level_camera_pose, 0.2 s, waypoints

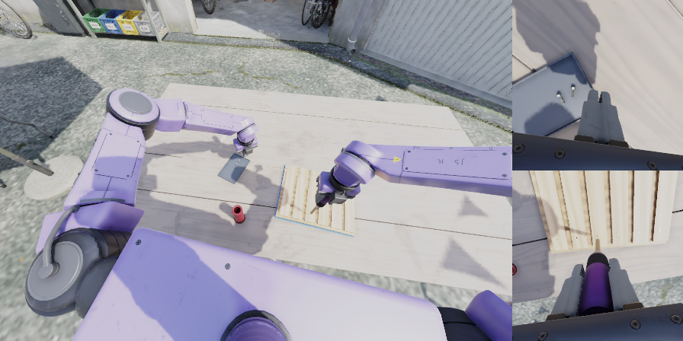R 215 509 195, 0 100 0, 99 0 -16, 30. L -51 660 482, -6 98 18, 92 -1 39, 3. Base. Camera 1470, 0 86 51, 100 0 0
R554627299500600500599500484030 L487665370494598518592499539003 B500500500

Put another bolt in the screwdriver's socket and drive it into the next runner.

R554627299500600500599500484021 L483665365500600501573499569006
